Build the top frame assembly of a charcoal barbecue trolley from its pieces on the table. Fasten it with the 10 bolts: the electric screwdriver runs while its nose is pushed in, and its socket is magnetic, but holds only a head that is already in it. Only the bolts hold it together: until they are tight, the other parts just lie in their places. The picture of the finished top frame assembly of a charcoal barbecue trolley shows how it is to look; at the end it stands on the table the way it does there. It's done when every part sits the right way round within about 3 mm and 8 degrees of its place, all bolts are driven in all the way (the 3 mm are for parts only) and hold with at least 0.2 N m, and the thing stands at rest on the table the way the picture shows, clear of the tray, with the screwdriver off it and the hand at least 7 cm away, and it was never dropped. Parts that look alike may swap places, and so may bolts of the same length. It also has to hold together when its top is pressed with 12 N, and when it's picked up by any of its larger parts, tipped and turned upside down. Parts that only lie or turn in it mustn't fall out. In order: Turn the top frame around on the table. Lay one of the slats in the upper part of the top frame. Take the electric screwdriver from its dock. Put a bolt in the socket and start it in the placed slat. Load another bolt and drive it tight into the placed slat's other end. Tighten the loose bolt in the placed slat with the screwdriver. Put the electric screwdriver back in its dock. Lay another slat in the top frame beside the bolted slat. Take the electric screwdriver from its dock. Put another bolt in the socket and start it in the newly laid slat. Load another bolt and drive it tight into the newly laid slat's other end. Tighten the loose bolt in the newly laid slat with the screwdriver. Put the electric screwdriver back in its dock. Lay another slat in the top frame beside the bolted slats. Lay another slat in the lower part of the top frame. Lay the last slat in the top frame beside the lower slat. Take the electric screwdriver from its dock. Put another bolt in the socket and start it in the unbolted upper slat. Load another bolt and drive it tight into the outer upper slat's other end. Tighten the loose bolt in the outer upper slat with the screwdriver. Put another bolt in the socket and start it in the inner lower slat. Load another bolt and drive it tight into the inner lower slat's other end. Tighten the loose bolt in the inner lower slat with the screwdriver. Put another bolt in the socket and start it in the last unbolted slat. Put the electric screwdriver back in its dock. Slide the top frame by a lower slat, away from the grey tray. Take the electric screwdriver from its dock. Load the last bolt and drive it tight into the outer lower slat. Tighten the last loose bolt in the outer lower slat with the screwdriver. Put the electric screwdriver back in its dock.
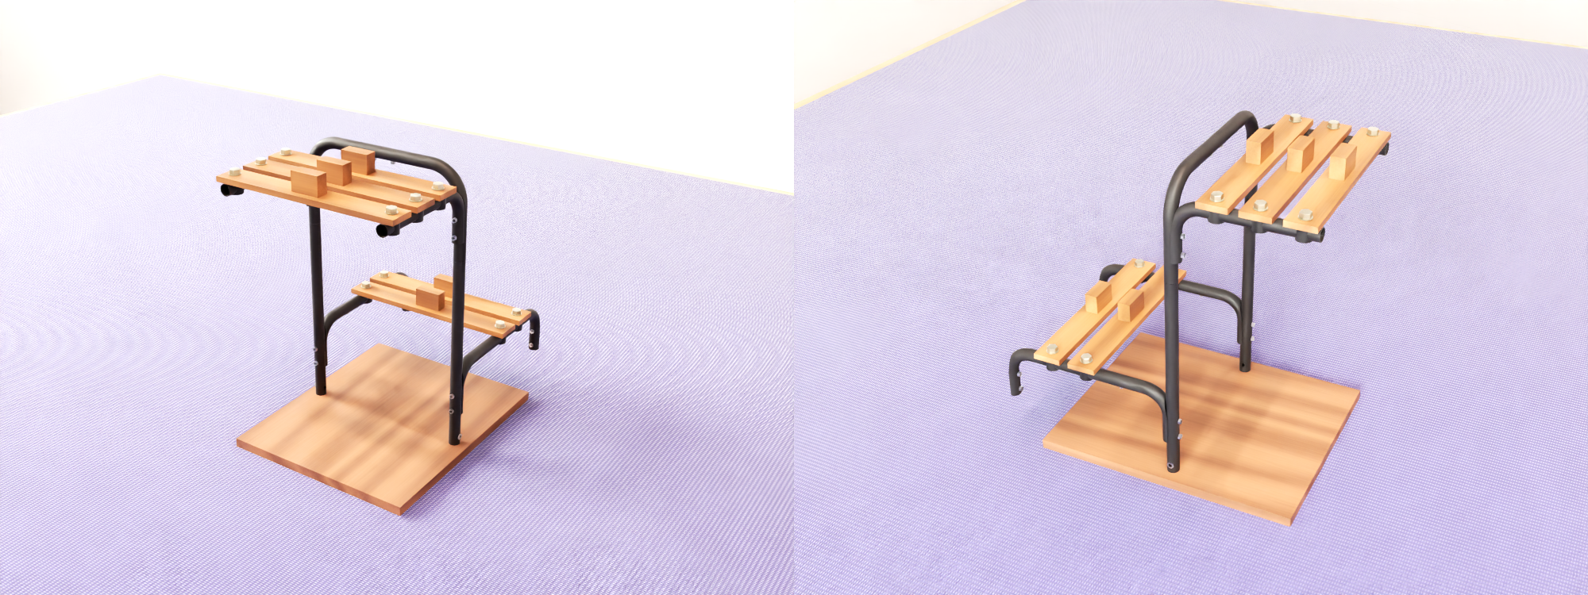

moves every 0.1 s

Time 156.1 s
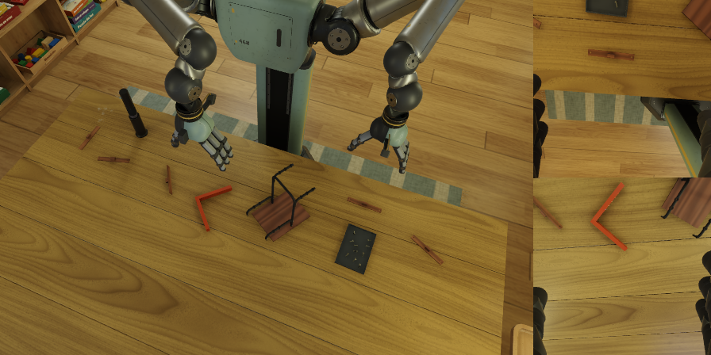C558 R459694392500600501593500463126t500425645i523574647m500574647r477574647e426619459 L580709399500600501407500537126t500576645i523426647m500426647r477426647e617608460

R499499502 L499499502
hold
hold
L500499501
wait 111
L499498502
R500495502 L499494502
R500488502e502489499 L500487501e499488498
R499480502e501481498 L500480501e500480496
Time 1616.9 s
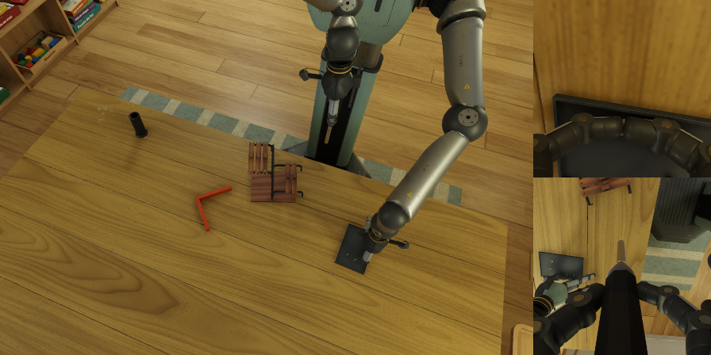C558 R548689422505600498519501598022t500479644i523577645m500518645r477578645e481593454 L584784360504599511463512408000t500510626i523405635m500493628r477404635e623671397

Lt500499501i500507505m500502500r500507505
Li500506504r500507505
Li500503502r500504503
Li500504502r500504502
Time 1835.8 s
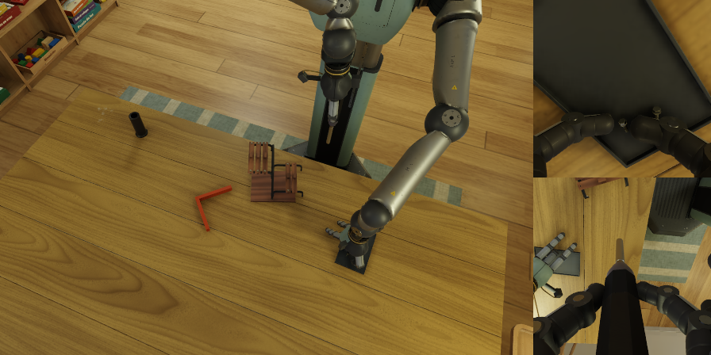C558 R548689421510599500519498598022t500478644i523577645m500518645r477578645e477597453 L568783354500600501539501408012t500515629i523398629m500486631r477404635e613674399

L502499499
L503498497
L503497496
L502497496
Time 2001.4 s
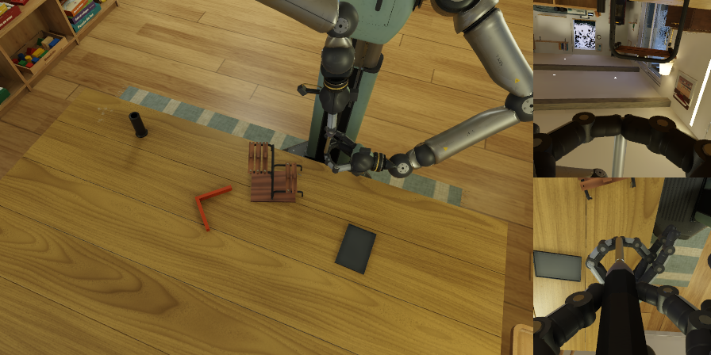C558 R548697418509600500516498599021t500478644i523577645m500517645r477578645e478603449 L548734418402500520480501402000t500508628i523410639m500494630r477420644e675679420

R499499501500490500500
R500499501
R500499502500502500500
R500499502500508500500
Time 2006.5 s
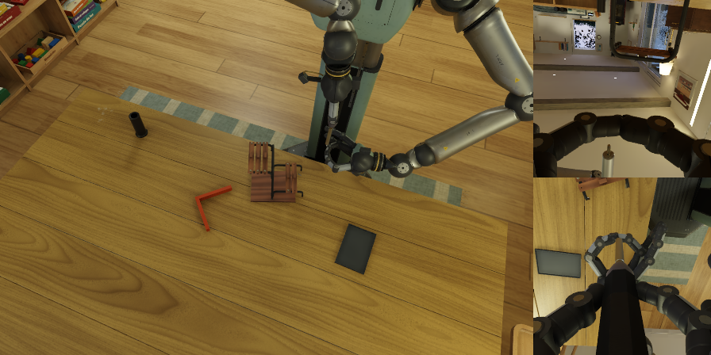C558 R548690420509600500520498598021t500478644i523577645m500517645r477578645e477599451 L548734418402500520480501402000t500506628i523410639m500495630r477420644e675678420

Lm500504497
hold
hold
hold
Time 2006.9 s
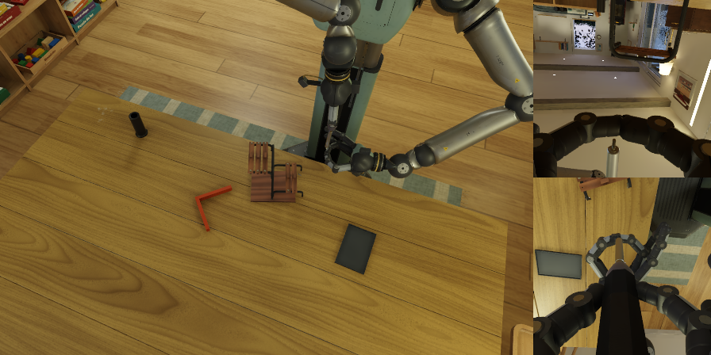C558 R548691419509600501520498598021t500478644i523577645m500517645r477578645e478600451 L548734418402500520480501402000t500506628i523410639m500495630r477420644e675678420

hold
hold
hold
R500499502
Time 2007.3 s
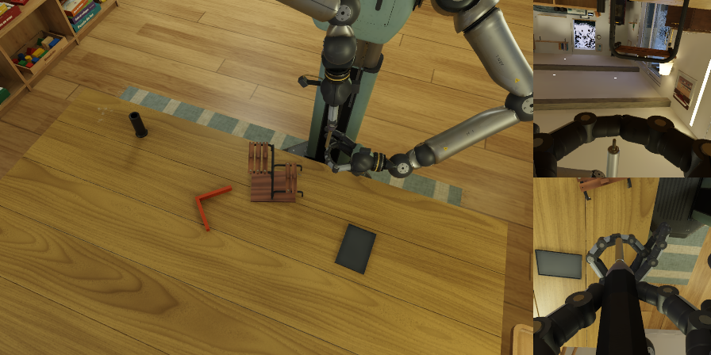C558 R548691419509600501520498598021t500478644i523577645m500517645r477578645e478600451 L548734418402500520480501402000t500506628i523410639m500495630r477420644e675678420

R500497504
R499495505
R499493506
R499493506
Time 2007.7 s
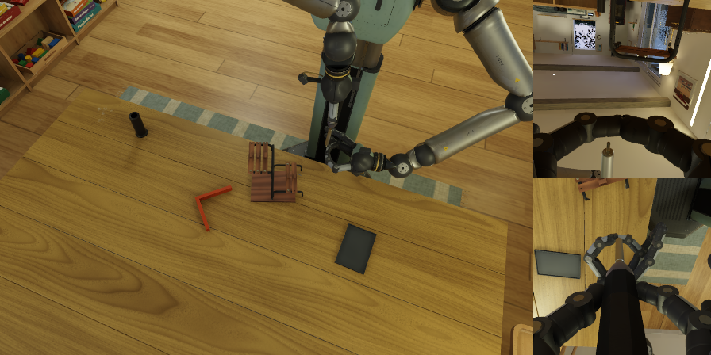C558 R548690421509600500520498598021t500478644i523577645m500517645r477578645e477599452 L548734418402500520480501402000t500506628i523410639m500495630r477420644e675678420

R499494505
hold
hold
hold
hold
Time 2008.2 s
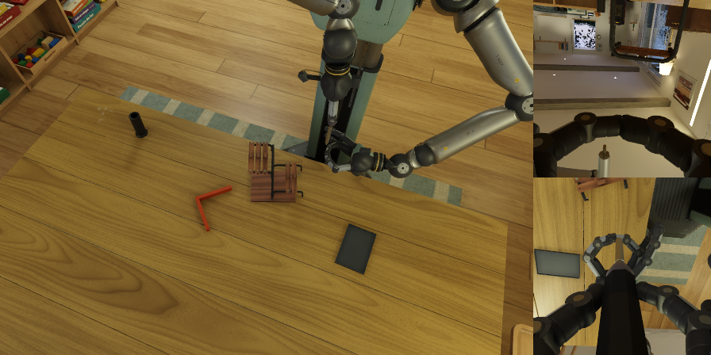C558 R548689421509600501520498598021t500478644i523577645m500517645r477578645e477598452 L548734418402500520480501402000t500506628i523410639m500495630r477420644e675678420

hold
hold
hold
hold
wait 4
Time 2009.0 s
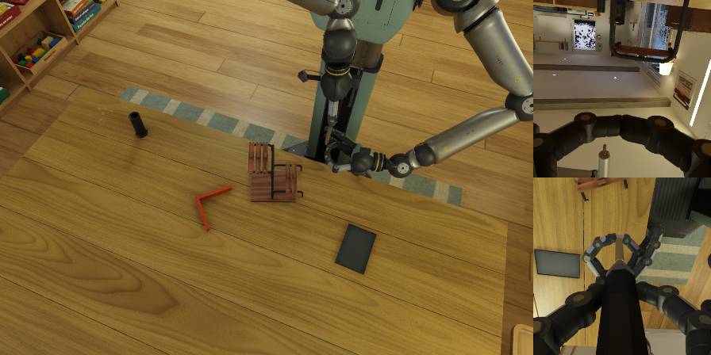C558 R548689421509600501520498598021t500478644i523577645m500517645r477578645e477598452 L548734418402500520480501402000t500506628i523410639m500495630r477420644e675678420

hold
hold
hold
hold
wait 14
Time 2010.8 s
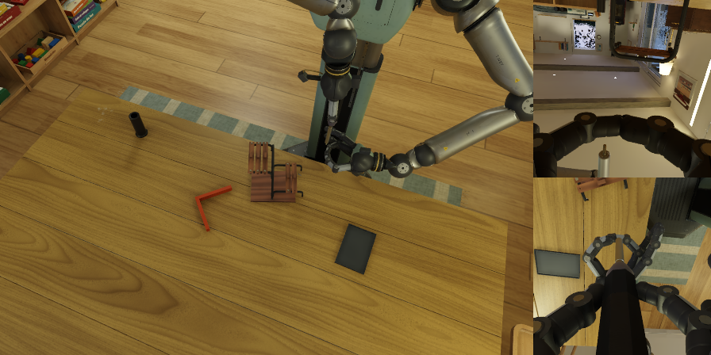C558 R548689421509600501520498598021t500478644i523577645m500517645r477578645e477598452 L548734418402500520480501402000t500506628i523410639m500495630r477420644e675678420

hold
hold
hold
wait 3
R497498502 L502499500499500498500
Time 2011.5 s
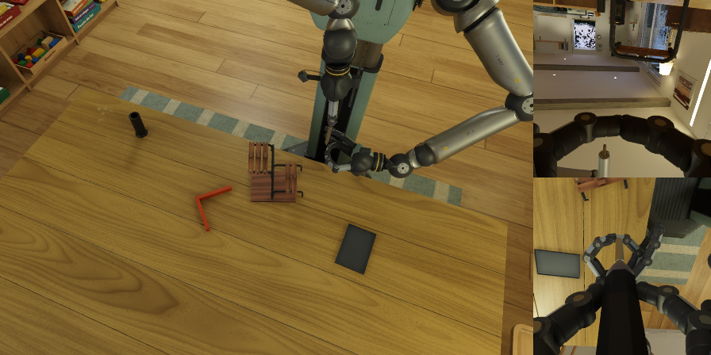C558 R548689421509600501520498598021t500478644i523577645m500517645r477578645e477598452 L548734418402500520480501402000t500506628i523410639m500495630r477420644e675678420

R492498503 L506497497499500496500
R484500503 L512495493498500492500
R477504502500499500500 L520493489497500486500
R475512498500498500500 L527491484496500481500
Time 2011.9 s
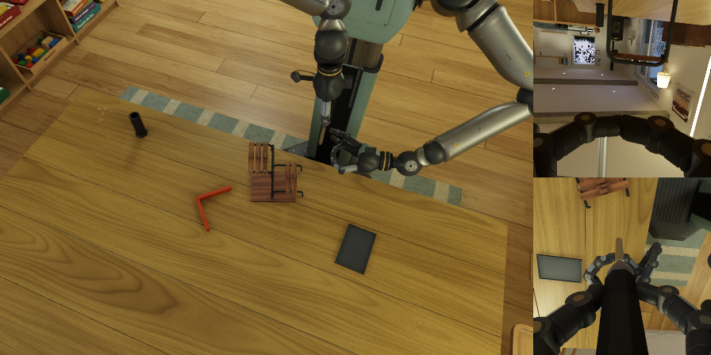C558 R542690422509600501520498598021t500478644i523577645m500517645r477578645e472599455 L553732414403512520480501402000t500506628i523410639m500495630r477420644e680670419

R475522492500496500500 L533490480495500477500
R478530486499495500500 L537489477495500474500
R482535483499495499500e496519494 L537489477495501474500
R484539481500494499500 L537488477495501474500
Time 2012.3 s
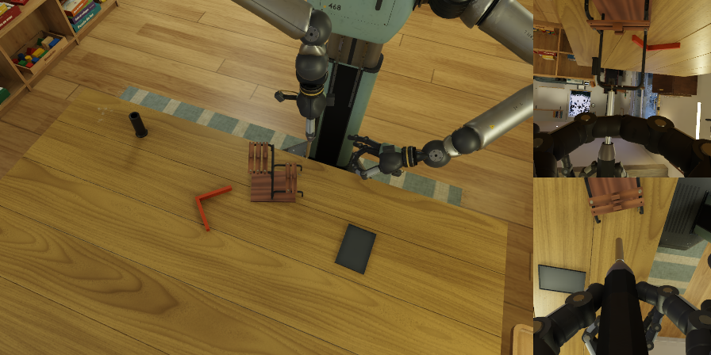C558 R533703416510600501513498599021t500478644i523577645m500517645r477578645e468606454 L569729405414547517480501402000t500506628i523410639m500495630r477420644e690653422

R486539481499494500500 L535488479495501474500
R487537483499494500500 L535487478494500473500
R488532486499495500500 L535489479494500473500
R490525489499497500500 L534490479495501473500
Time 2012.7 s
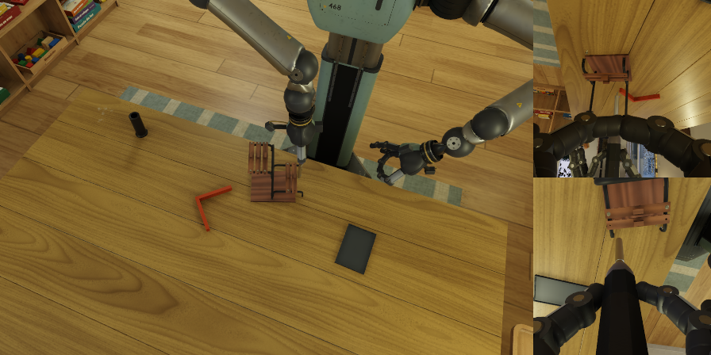C558 R527719407510599502504498600021t500478644i523577645m500517645r477578645e469616450 L586725395438578512481500402000t500506628i523410639m500495630r477420644e692644422

R493517493499498500500 L533490479495501474500
R496510497 L533489478495500473500
R499504500 L533489478495500473500e475487474
R499501501 L531490480495500475500e473482474
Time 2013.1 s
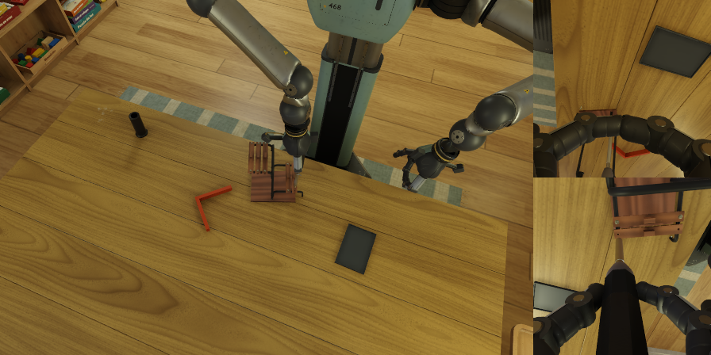C558 R526725405510599502502498600021t500478644i523577645m500517645r477578645e469620449 L602721385472596506481500402000t500506628i523410639m500495630r477420644e685639414

L527493484496500478500e475480477
R500500502 L522495488497500482500e478483481
L515496492497500487500
L507496496498500493500e489492492
